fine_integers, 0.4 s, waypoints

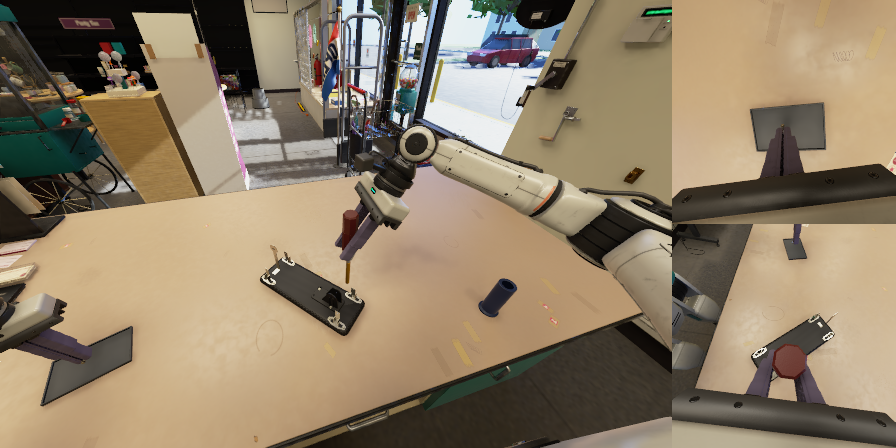R 492 -127 205, -1 50 -87, 100 1 0, 30. L 477 468 42, 4 -13 -99, -37 92 -14, 2. Base. Head -14 40. Camera 153 -21 571, 75 -19 -64, -25 -97 0
49179,-12655,20473,-19122,-19407,-5123,3047,47714,46751,4247,-5932,30627,-2196,154,0,0,0,-2501,6922

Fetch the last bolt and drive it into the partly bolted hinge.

49154,-12754,21472,-19105,-19400,-5147,7,46523,34043,4410,-11022,29901,-7484,0,3,4,5,-2499,6922
